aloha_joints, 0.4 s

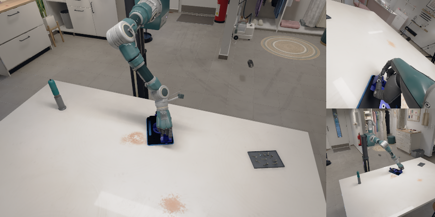R joints -31 93 -25 93 -161 34 -46, 341 -598 54, 13 6 -99, 39 -92 0, 13, tips 18 27 107, 18 65 108, 6 45 63, -10 43 56, -22 42 51. Torso joints 774. Base. Camera 547 -1306 886, -24 71 -66, 95 32 0
[-0.536, 1.621, -0.436, 1.626, -2.802, 0.596, -0.805, 0.13, 0.018, 0.027, 0.107, 0.018, 0.065, 0.108, 0.006, 0.045, 0.063, -0.010, 0.043, 0.056, -0.022, 0.042, 0.051, 0.774, 0.000, 0.000, 0.000]

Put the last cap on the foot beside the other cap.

[-0.532, 1.597, -0.426, 1.616, -2.804, 0.601, -0.829, 0.00, 0.018, 0.032, 0.104, 0.019, 0.060, 0.105, 0.006, 0.045, 0.063, -0.010, 0.043, 0.056, -0.021, 0.041, 0.051, 0.774, 0.000, 0.000, 0.000]
